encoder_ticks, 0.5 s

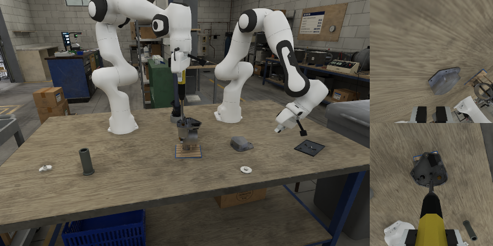R joints 23 -17 16 129 5 67 -28, 413 -54 1142, 0 1 -100, 91 -42 0, 30. L joints -5 16 -13 135 39 58 -22, 485 426 867, -16 -56 -82, 48 -76 43, 11. Camera 1311 -238 1325, -89 20 -40, 22 98 -1
2312,1859,2232,3511,2106,2814,1727,30,1991,2229,1896,3588,2494,2709,1801,11

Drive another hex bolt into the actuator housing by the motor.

2312,1859,2232,3509,2106,2815,1728,0,2002,2286,1832,3581,2362,2454,1596,11
